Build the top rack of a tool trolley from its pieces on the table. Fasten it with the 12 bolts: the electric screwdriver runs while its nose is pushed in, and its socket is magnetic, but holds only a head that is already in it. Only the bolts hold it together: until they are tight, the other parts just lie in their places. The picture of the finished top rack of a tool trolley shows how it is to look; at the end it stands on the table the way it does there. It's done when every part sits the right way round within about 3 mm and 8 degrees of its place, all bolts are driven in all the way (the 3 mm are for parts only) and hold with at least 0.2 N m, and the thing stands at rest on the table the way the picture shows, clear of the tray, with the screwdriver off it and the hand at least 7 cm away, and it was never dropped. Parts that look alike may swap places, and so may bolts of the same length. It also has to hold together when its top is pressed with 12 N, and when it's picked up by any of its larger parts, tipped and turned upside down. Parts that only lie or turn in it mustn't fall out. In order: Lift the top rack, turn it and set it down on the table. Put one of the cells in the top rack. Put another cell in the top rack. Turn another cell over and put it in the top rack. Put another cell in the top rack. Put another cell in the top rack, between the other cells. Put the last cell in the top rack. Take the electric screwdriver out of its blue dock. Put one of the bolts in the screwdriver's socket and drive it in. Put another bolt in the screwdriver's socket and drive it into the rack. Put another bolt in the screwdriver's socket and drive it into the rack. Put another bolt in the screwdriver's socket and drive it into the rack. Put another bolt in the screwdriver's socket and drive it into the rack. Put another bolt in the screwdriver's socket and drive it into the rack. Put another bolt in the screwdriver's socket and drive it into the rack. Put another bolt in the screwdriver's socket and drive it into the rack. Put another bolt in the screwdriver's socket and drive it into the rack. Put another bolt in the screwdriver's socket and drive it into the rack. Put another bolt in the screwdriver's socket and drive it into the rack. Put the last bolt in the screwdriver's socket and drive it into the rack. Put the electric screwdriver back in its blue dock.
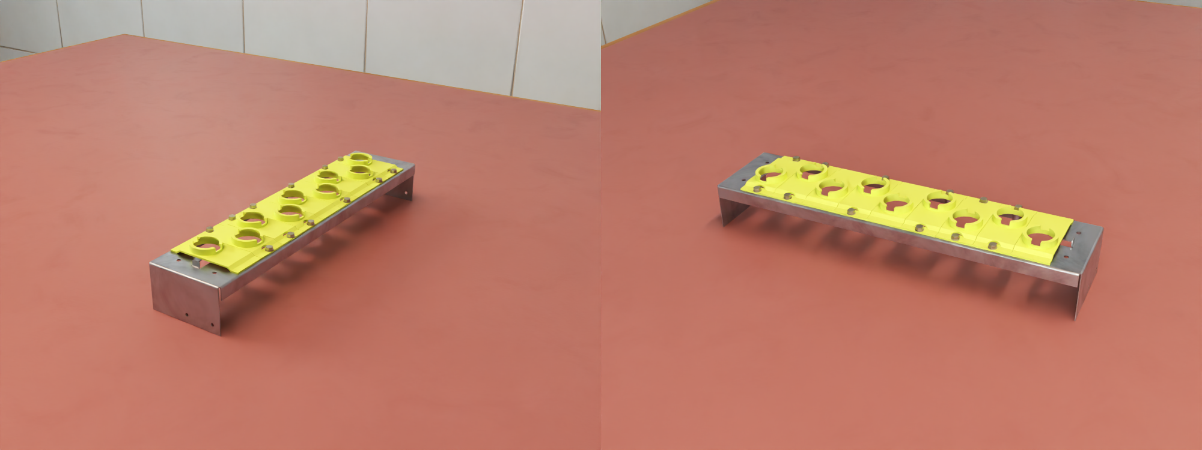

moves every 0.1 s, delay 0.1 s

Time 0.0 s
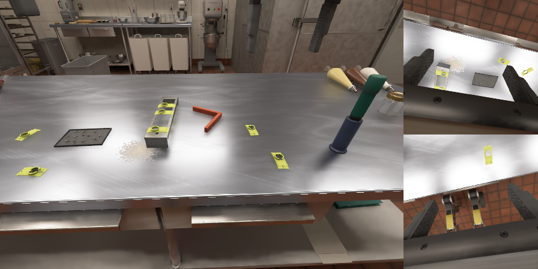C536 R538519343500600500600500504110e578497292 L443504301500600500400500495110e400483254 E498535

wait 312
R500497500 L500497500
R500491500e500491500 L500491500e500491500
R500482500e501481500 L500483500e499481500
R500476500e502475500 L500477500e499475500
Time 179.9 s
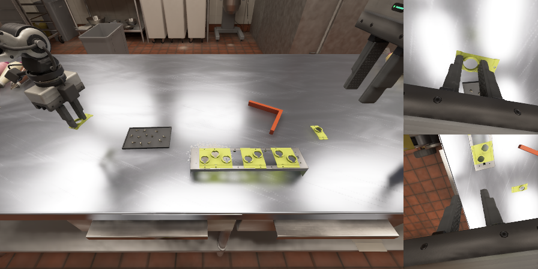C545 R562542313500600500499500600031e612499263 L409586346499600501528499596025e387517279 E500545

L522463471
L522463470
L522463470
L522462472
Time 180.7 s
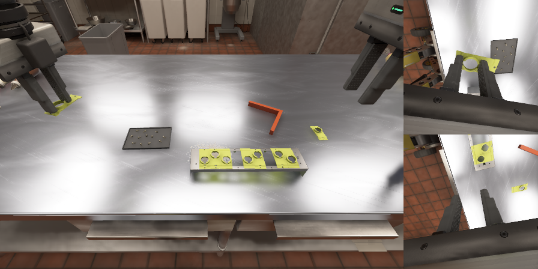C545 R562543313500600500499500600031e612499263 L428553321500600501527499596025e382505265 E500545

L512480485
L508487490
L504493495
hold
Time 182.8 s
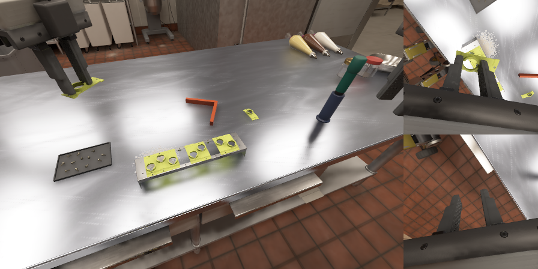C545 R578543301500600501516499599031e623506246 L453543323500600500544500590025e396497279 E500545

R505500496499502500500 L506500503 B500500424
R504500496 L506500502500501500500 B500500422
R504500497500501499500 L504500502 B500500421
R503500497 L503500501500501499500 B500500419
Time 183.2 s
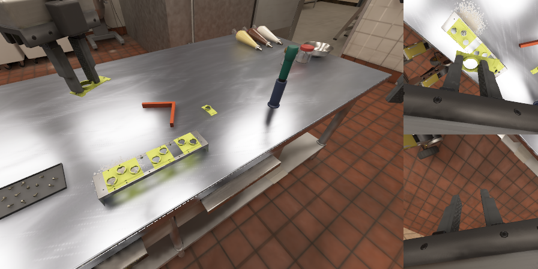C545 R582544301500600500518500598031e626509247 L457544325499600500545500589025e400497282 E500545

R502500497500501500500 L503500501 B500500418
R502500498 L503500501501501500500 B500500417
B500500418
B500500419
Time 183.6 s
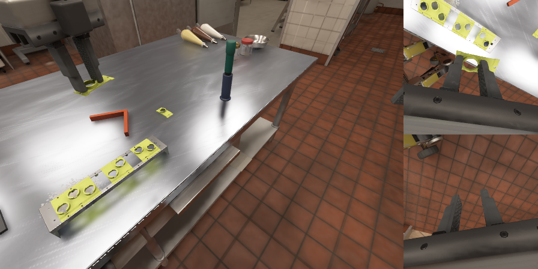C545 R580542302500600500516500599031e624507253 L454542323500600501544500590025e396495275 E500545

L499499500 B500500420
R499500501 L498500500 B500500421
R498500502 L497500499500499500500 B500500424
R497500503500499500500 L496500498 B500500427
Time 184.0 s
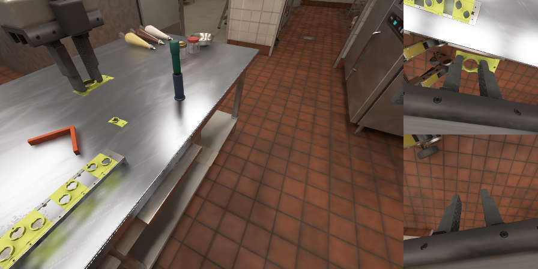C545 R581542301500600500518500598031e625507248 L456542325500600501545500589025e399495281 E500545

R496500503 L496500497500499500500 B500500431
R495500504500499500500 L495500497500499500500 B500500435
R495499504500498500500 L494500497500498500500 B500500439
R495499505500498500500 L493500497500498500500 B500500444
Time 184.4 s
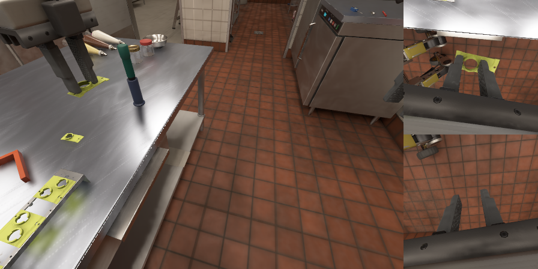C544 R577542303500600500516500599031e622506250 L451542325500600501543500590025e395496280 E500545

R494500505500498500500 L493500496500498500500e495499494 B500500449
R493500505500498500500 L492500496500498500500 B500500455
R493500506500497500500 L492500496500498500500 B500500460
R492500506500497500500 L491500495500497500500 B500500466
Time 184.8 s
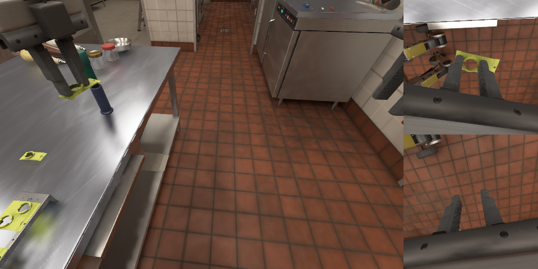C545 R574539307500600500510500600031e621500254 L447539321500600501538500592025e392493274 E500545

R492500506500498500500 L491500495500497500500 B500500473
R491500507500498500500 L490500494500497500500 B500500480
R490500507500497500500 L490500494500497500500 B500500486
R490500507500497500500 L490500494500497500500 B500500492
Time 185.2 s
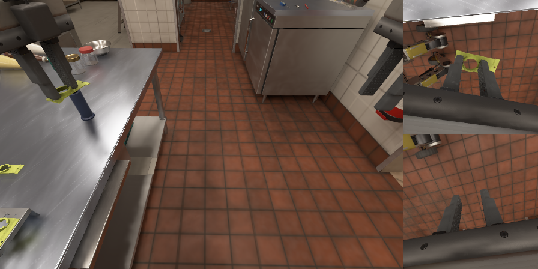C545 R570542309500600500505500600031e619502258 L442542317500600501533499594025e389497268 E500545

R491500507500497500500 L491500494499497500500 B504500498
R492500506500497500500 L492500495499498500500 B517500500
R494501505e495494503 L494501497500499500500 B532500500
B544500500
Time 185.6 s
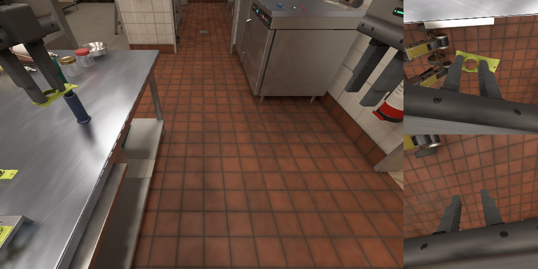C545 R565541321500600500500500600031e616497271 L438540322500600501529499596025e386498273 E500545

R500500502 L499501501 B547500500
B542500500
B529500500
L500499498
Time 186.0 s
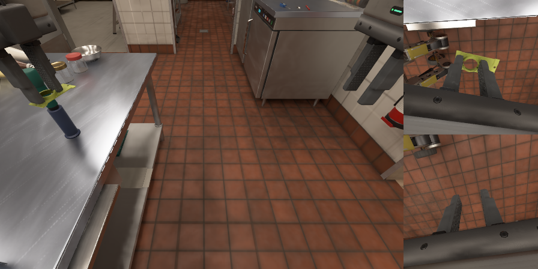C544 R564540317500600500499500600031e615496267 L436540317500600500528500596025e385497267 E500545

R499499498 L500498497500499500500 B500500503
R497499499501499500500 L498498496 B497500509
R494500504500498500500 L494500497500498500500 B499500516
R491501507500497499500 L491501495500497500500 B500500523
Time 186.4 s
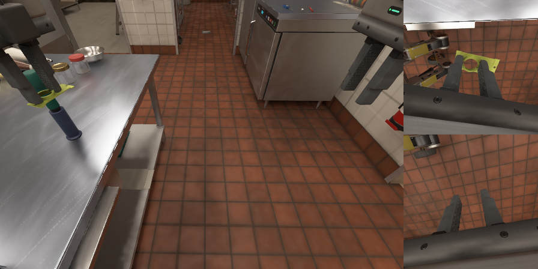C545 R563541316500600500497500600031e615498265 L436541313500600500526500597025e386499265 E500545

R490500506500497500500 L490500493500497500500 B501500530
R490500506500497500500 L490500493500498500500 B501500536
R491500506500497500500 L491500494500497500500 B500500541
R491500505500497500500 L492500493500497500500 B500500547
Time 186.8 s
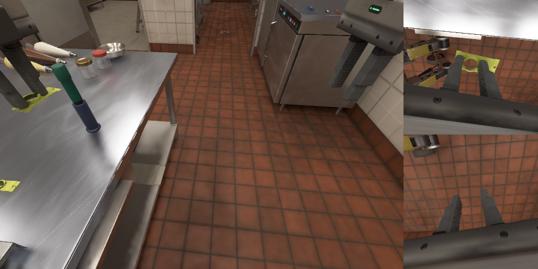C545 R557542315500600500493500600031e611496264 L430541308500600500522500598025e381502259 E500545

R491500504500498500500 L492500493500498500500 B500500552
R491500505500498500500 L492500494500498500500 B500500557
R492500505500497500500 L493500494500497500500 B500500562
R492500504 L493500494 B500500567
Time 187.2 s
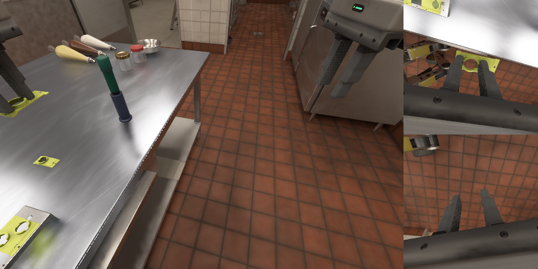C545 R548541322501600500484500599031e604493277 L422540304500600501513499599025e376504251 E500545

R493500504501498500500 L493500495500498500500 B500500571
R493500504501498500500 L494500495500498500500 B500500574
R494500503500498500500 L496500496 B500500576
R496500502 L497500497499499501500 B500500578
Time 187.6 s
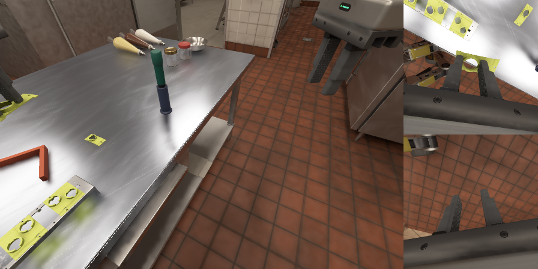C545 R546541325501600500480500598031e602493280 L420541301500600501510499600025e376506247 E500545

R497500502500499500500 L497500497499498501500 B500500580
R497500501 L497500497 B500500582
R497500501 L497500497 B500500582
R498500501 B500500582
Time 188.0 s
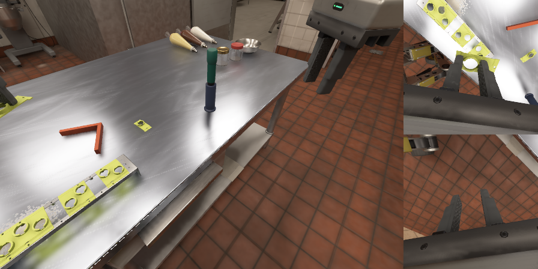C546 R545542327501600500482500598031e603493278 L419541304499600500511500599025e375507256 E500545

B500500582
L500499500500500500500 B500500582
L500500500 B500500580
R502500499 L502500501 B500500577
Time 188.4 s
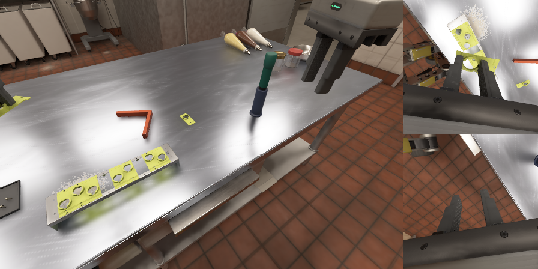C545 R547542322501600500481500598031e604494274 L421542299500600500510500599025e377508250 E500545

R503500498 L503500502 B500500575
R504500498 L503500503500501500500 B500500572
R504500498500501500500 L503500503 B500500569
R505500497500502500500 L504500504500502500500 B500500565
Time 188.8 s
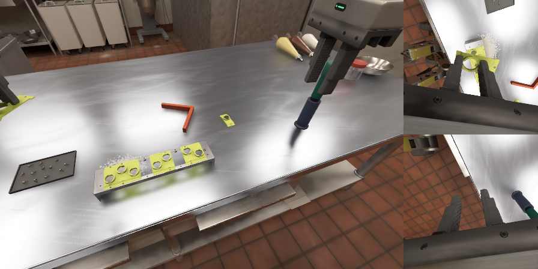C545 R545544323501600500481500598031e601496278 L419544300500600500510500599025e374509248 E500545

R506500497500502500500 L505500504 B500500560
R507500497500502500500 L506500505500502500500 B500500555
R508500496500502500500 L507499506500502500500e505492504 B500500550
R508500496500502500500 L507499506500502500500 B500500544
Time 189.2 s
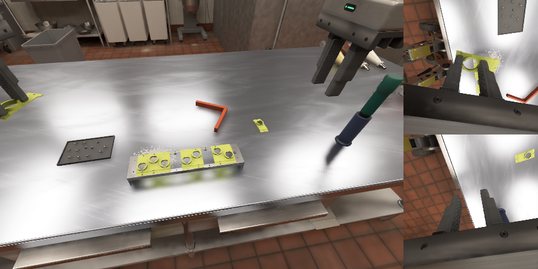C545 R551541321501600500486500599031e605494274 L424541304500600500515500599025e378504252 E500545

R508500495500503501500 L507500505500502500500 B500500539
R508500495 L508500506500503500500 B500500533
R509500495500502500500 L508500506501503500500 B500500526
R510500494500503500500 L509500507500502500500 B500500520
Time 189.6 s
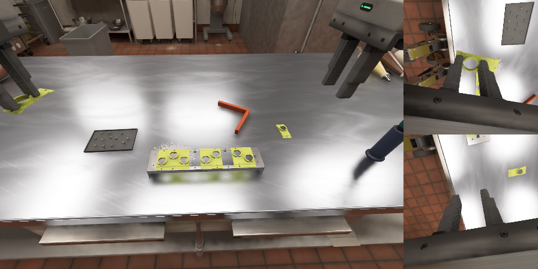C545 R552541315500600500491500600031e605495266 L425541305500600500520500598025e376502255 E500545

R510500494500503500500 L509500507500503500500 B500500513
R510500494500503500500 L509500507500503500500 B500500506
R509500494500503500500e506500491 L509500506500503500500 B504500502
R508500495500502500500 L508500505 B512500500
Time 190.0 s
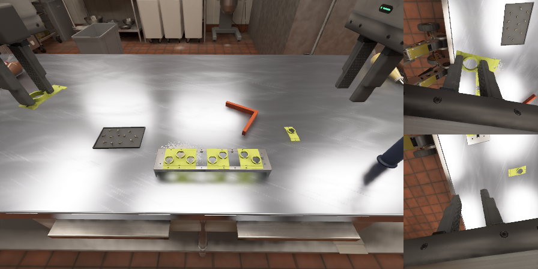C545 R558541312500600500497500600031e609497262 L430541309500600500526500597025e379499260 E500545

R505501498500501500500 L505500505500501500500 B517500500
R503501500 L503501504500501500500 B513500500
R501499499500501499500
hold
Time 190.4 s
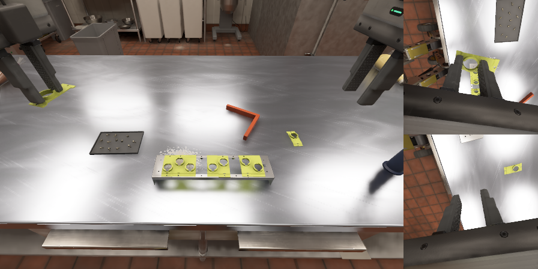C545 R563539313500600500500500600031e614495262 L436539314500600500528500596025e384496264 E500545

R500499499500500500500
hold
hold
hold
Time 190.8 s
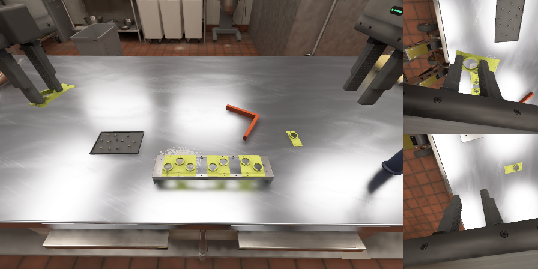C545 R563539313500600500500500600031e614495262 L436539314500600500528500596025e384496264 E500545

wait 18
L500497500
L500493500
L502490500500503500500
L505489501500507500500
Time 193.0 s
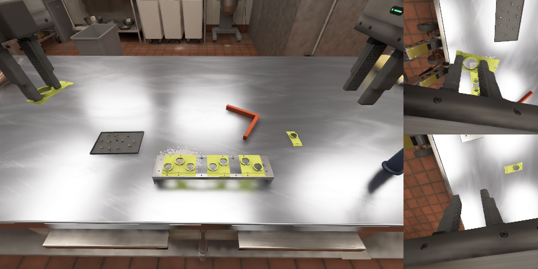C545 R563539313500600500500500600031e614495262 L436536314500600500530500595025e385496265 E500545

L511494502500513501500
L516501502500520501500
L522511503499528501500
L527520503499535500500
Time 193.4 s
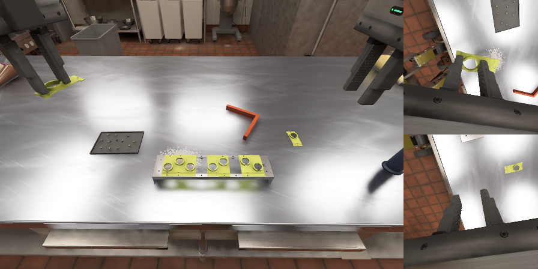C545 R563539313500600500500500600031e614495262 L441535315499600500552500586025e387494268 E500545

L529525504499538500500e513502520
L529526505500538501500
L530526504500538501500
L530525504499538500500
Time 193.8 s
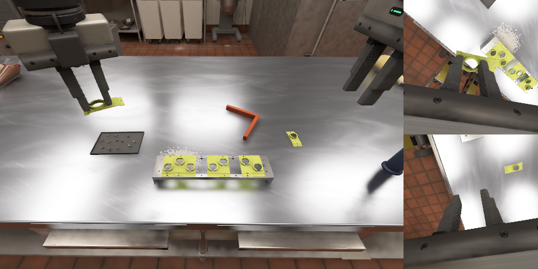C546 R562539313500600500500500600031e613496262 L455549316497600500593503536025e395496280 E500545

L529525504499538500500
L529526503499538500500
L530526503499539501500e523508521
L530526504499539501500
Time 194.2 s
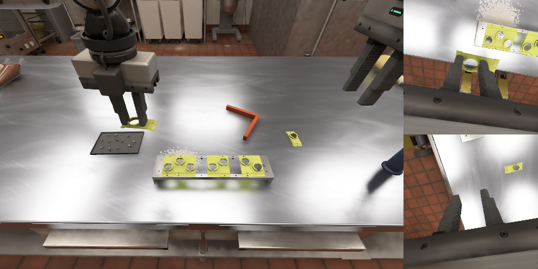C546 R562539313500600500500500600031e613496262 L467559318496600500599504485025e401500288 E500545

L530526504498538500500
L529526504498538500500
L530526504498538500500
L530526504498538501500
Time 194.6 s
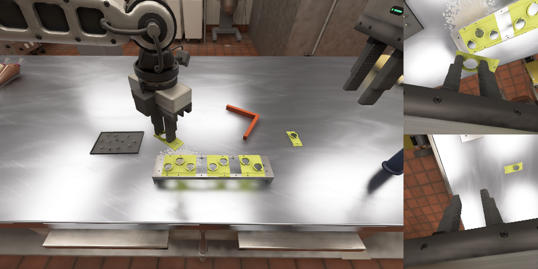C545 R563539313500600500500500600031e614495262 L481570319494600500573504432025e414505297 E500545

L529525504498538501500
L529525504498538500500e530514512
L526524504498533500500
L520523503499527500500
